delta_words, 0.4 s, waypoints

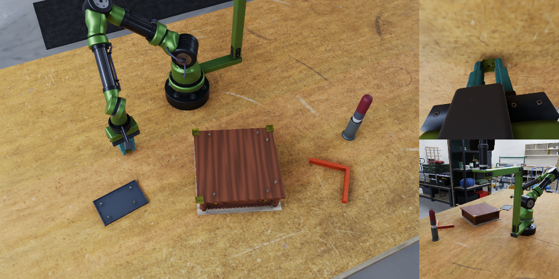R -271 1077 731, 0 100 0, 83 0 56, 23. Camera 1097, 1 81 58, 100 -1 0

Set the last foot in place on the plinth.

R left 44 up 139 near 28 tipnear 7 cw 3 tipleft 8 close 23
